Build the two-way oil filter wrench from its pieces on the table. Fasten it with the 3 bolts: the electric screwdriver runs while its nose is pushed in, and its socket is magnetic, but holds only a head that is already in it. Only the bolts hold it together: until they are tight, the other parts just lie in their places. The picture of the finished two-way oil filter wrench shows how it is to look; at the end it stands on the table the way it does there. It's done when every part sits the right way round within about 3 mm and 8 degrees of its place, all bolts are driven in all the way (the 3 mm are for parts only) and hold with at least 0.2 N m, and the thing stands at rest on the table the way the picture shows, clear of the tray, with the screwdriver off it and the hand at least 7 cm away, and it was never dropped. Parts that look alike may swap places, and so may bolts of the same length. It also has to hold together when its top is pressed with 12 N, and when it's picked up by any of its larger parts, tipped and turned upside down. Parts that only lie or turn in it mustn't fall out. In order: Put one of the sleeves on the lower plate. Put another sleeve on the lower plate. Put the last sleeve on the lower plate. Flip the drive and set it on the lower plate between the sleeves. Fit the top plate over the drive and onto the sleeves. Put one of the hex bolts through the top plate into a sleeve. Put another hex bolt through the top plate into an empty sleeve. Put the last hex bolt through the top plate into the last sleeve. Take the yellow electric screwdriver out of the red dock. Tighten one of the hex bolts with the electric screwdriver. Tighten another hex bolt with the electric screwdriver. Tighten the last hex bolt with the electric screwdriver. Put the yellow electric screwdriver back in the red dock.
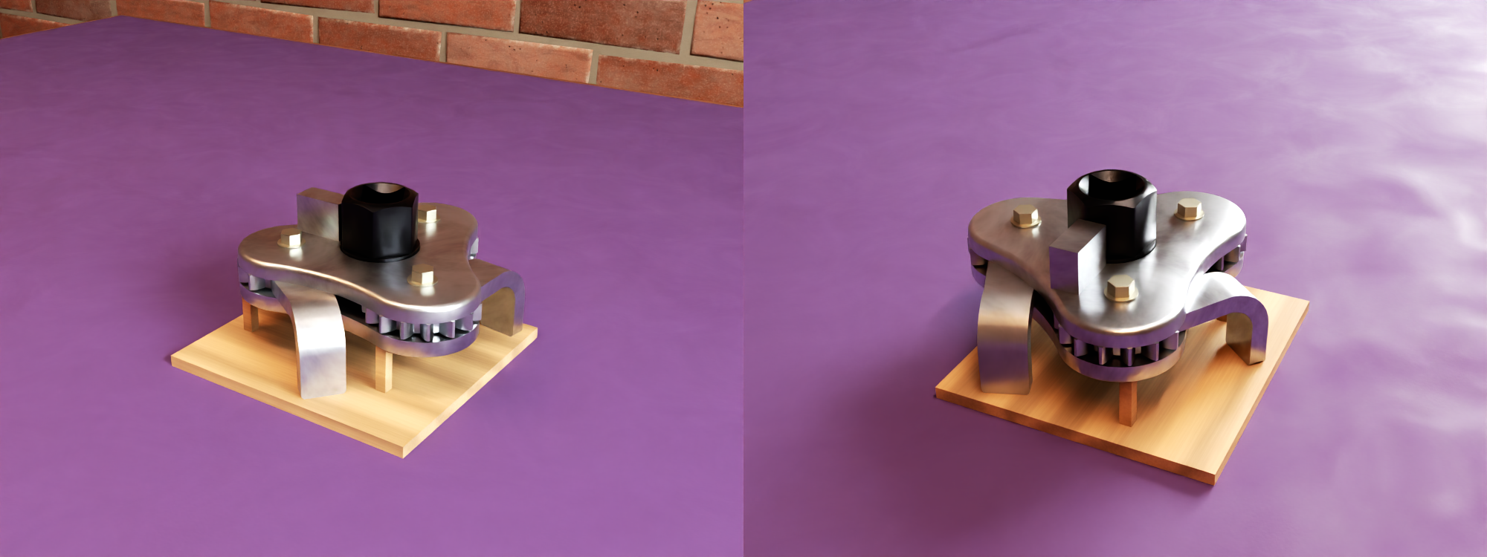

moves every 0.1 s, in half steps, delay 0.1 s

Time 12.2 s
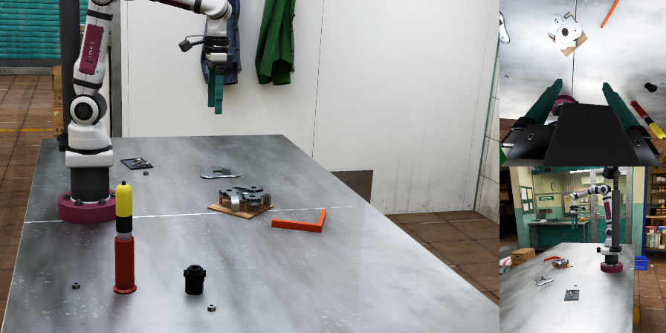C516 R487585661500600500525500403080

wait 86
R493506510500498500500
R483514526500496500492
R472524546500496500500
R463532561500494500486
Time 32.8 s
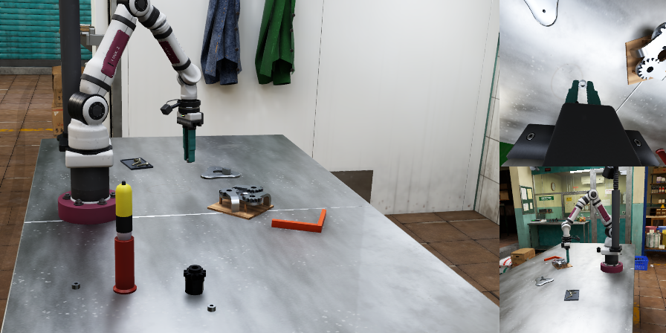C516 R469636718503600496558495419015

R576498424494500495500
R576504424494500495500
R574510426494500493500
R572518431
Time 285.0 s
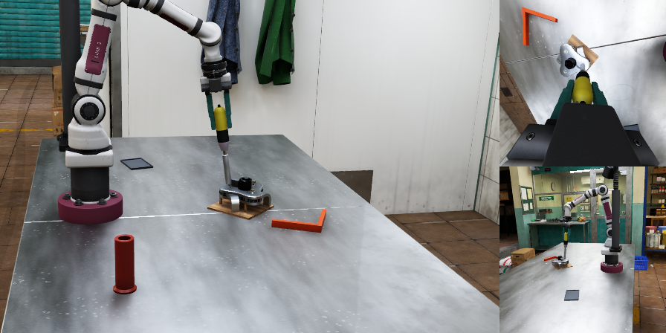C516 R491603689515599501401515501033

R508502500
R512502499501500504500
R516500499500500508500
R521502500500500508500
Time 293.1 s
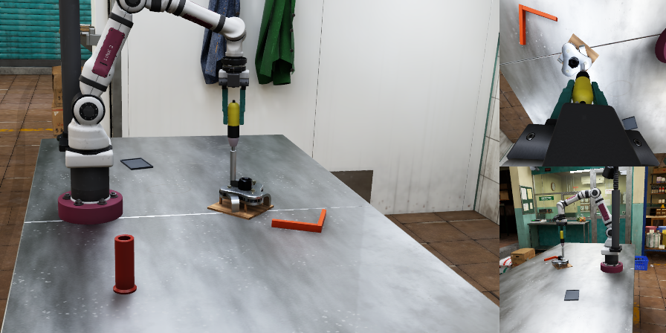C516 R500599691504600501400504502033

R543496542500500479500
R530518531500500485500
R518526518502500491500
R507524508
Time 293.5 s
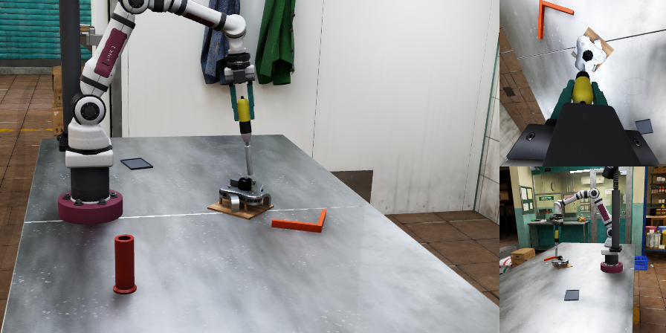C516 R507599698515599500401515502033

R501516502
hold
hold
hold
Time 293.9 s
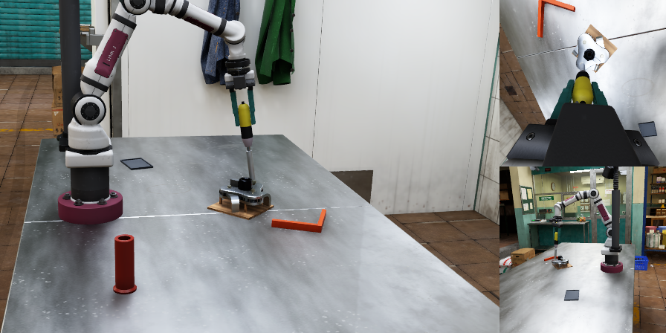C516 R507602699516599501401516502033

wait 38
R500500500
R499504498498500501500
R499504498
R502504499
hold
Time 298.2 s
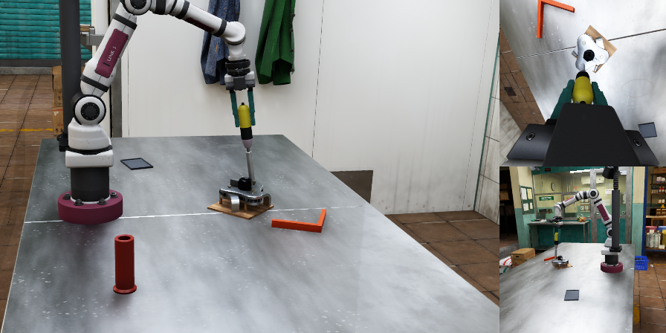C516 R507603699516599500401516502033

R504502499
R504502499
R504502501
R506502500499500502500
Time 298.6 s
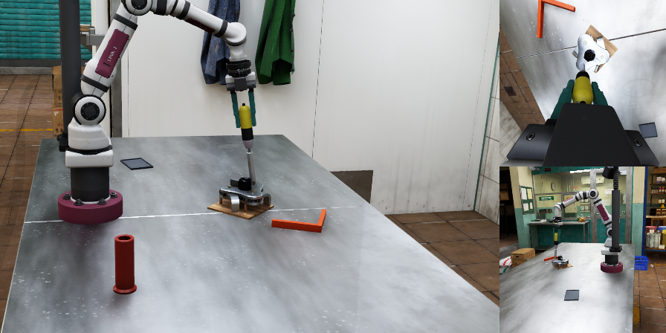C516 R508603699516599501401516502033

R510500499
R514500498500500506500
R518500499499500511500
R520498498500500513500
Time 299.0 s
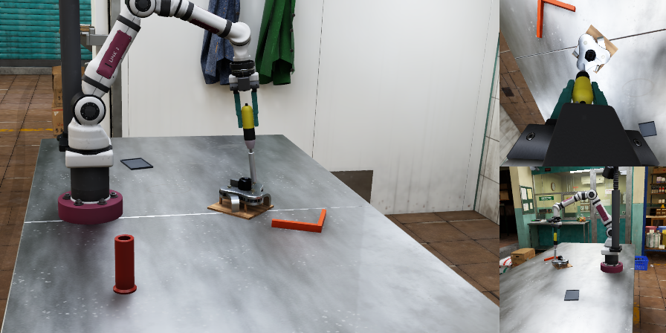C516 R510603699513599501401513502033

R520498498500500513500
R516500499501500510500
R513502500500500508500
R508502500499500504500
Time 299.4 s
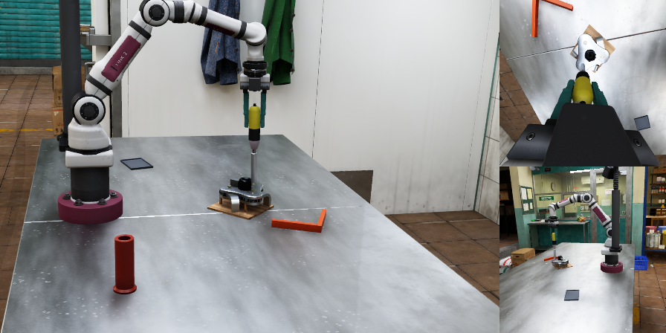C516 R514603699502600501400502502033

R502500499
hold
hold
hold
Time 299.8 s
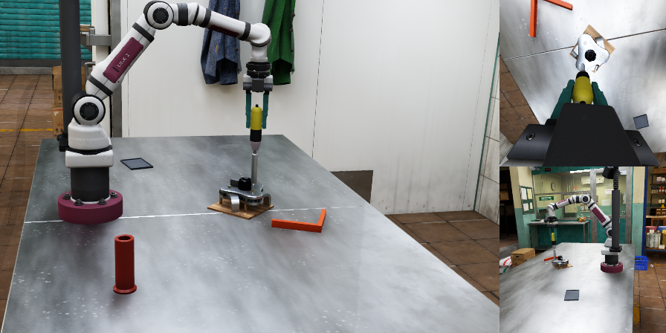C516 R515604699501600501400501502033

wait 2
R500500500
R500502500
R500506500
R500508500
R500510500
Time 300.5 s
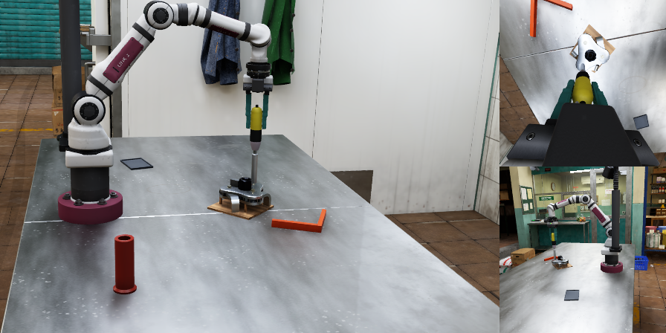C516 R515604699501600501400500502033

hold
R498508499
hold
R500508500
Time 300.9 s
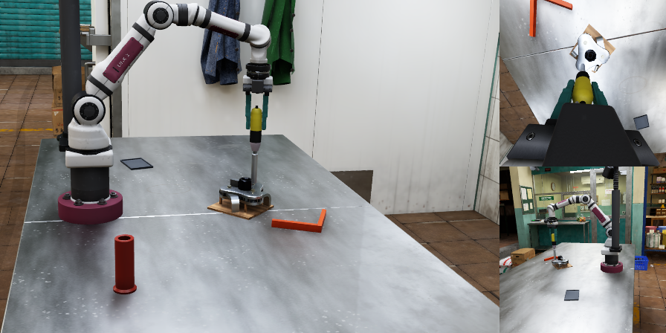C516 R515605699501600501400501502033

R500508500499500502500
hold
hold
hold
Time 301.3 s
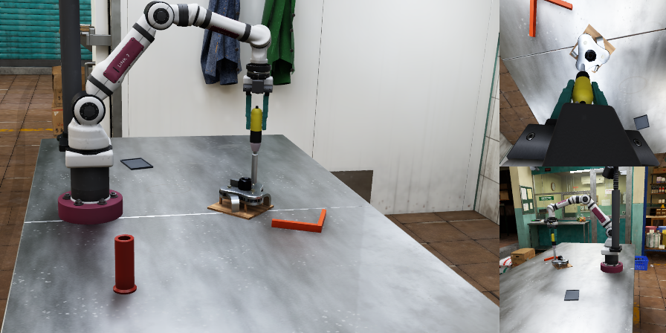C516 R515605699500600501400500502033

R498508499
hold
R499508498
R500508500
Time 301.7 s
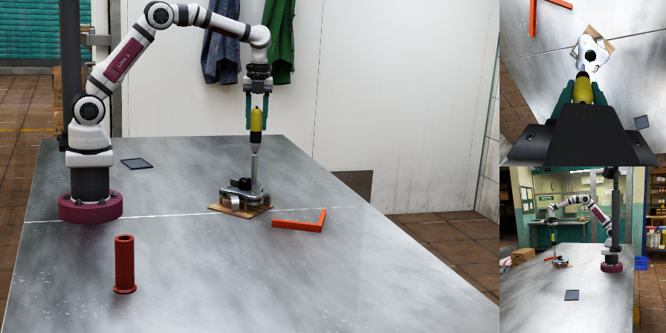C516 R515605699500600501400500502033

hold
R498508501
hold
R498508501
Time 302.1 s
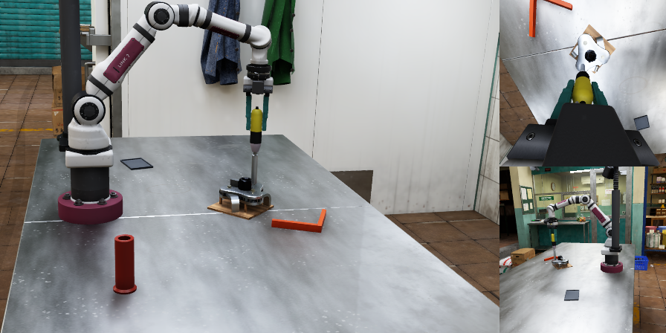C516 R515605699500600500400500502033

hold
hold
hold
hold
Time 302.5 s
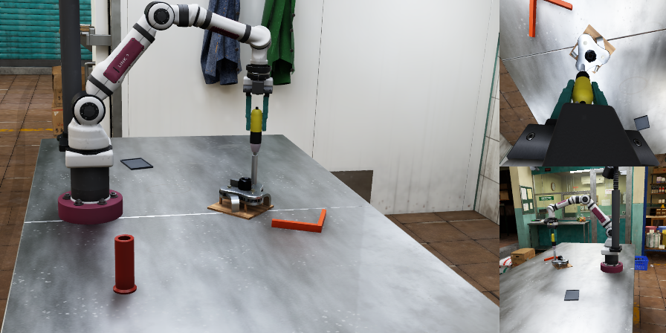C516 R515606699500600500400500502033

R498508499
hold
R498508501
hold
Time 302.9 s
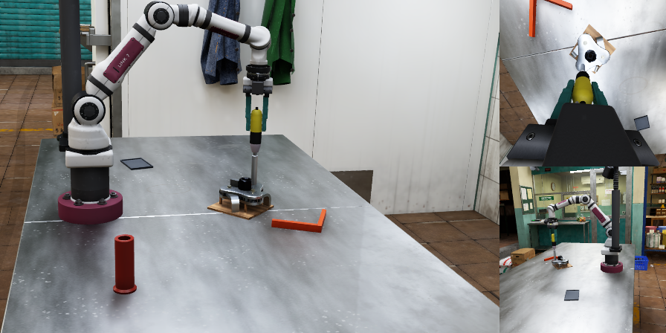C516 R515606699501600501400501502033

R500508500
hold
R498508499
R498508499
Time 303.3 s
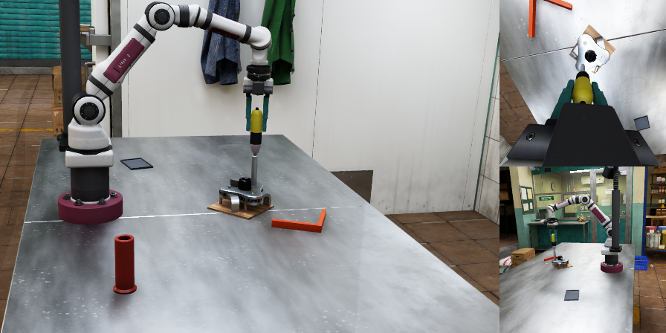C516 R515606699500600500400500502033

hold
hold
R498508501
hold
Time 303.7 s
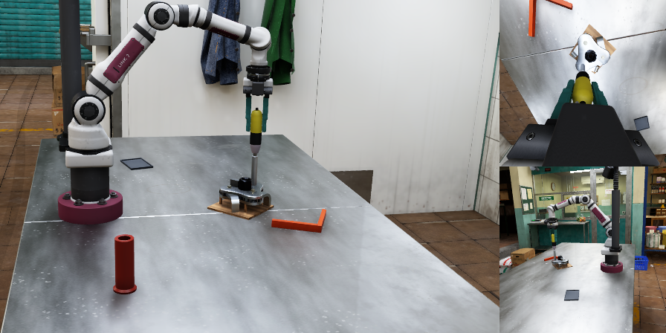C516 R515606699500600501400500501033

hold
hold
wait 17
R498496501
R498480499
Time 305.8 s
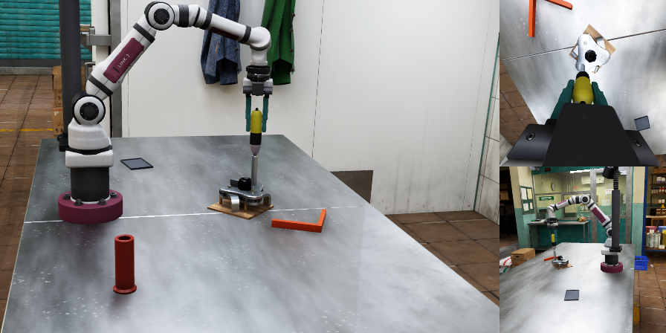C516 R515606699500600500400500502033

R494464485499500498500
R485444463500500494500
R476452440500500487500
R470472425499500484500
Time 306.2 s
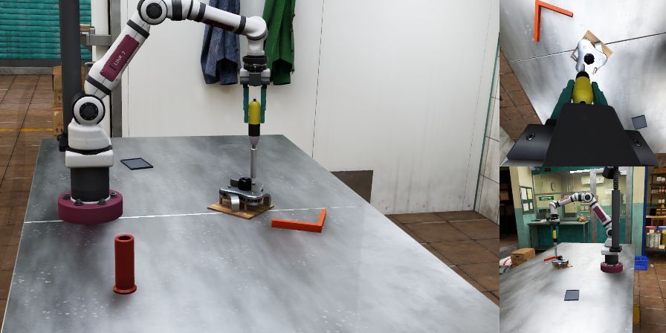C516 R513598693504600501400504502033

R471498427497500484500
R473516443499500488500
R482526466498500492500
R492526486
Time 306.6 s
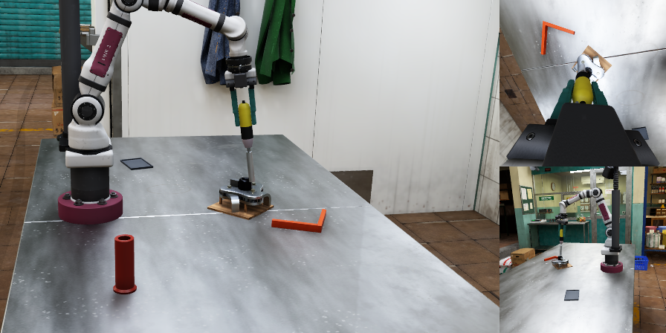C516 R507599680515599501401515502033

R499516496
R500506500
hold
hold
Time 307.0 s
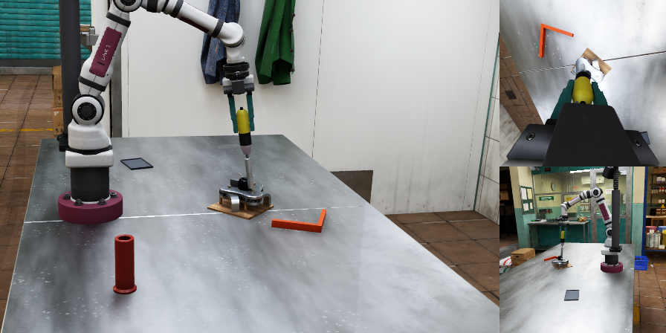C516 R507602679516599500401516502033

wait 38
R500500500
R502504499
R502504501
R501502502
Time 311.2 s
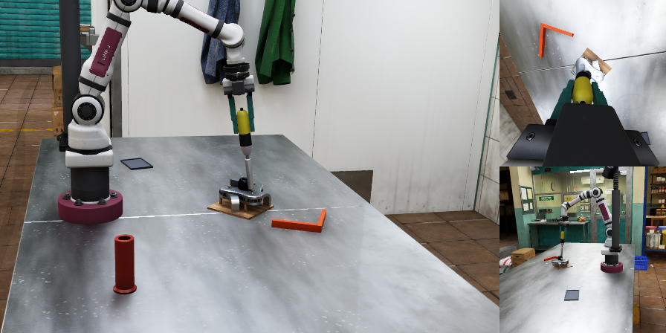C516 R507603679516599500401516502033

R502502499
R502502499
R504502499
R504502501
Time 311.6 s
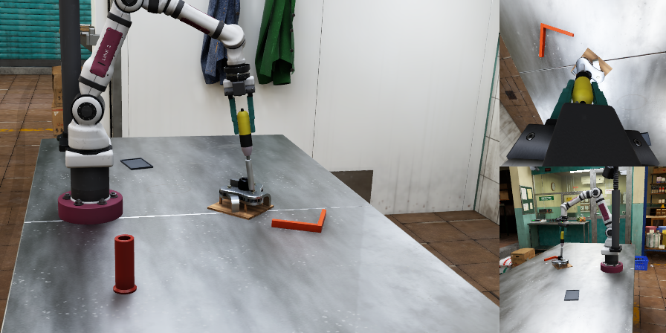C516 R507603679516599500401516502033

R508502498501500502500
R510502497501500504500
R514502498500500506500
R519502501499500511500
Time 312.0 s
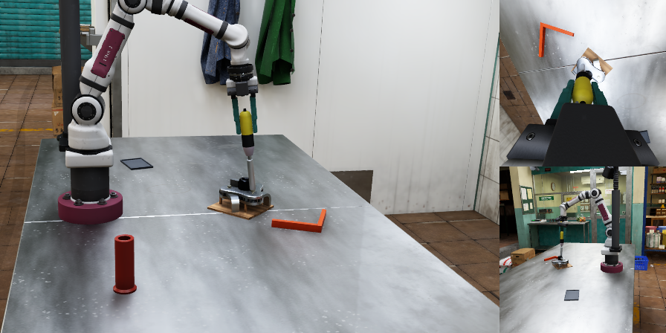C516 R509603679513599501401513502033

R521502500500500513500
R519502501499500511500
R515504500501500510500
R513502500500500508500
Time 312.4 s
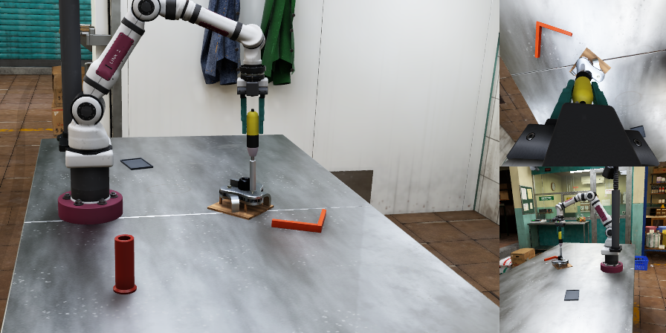C516 R513603679504600500400504502033

R506500500500500506500
R502502499
hold
hold
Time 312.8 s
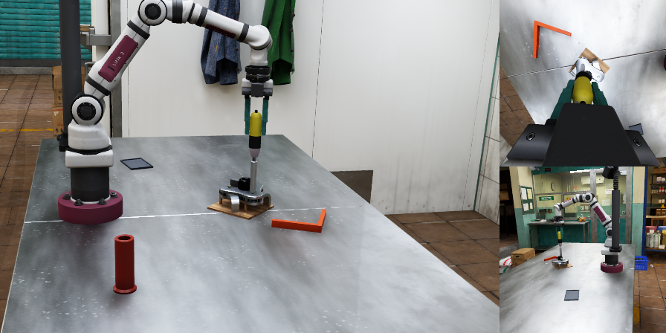C516 R514604679500600500400500501033

R500500500500500500500
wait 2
R500502500
R500504500
R500508500
R500510500
R500510500
hold
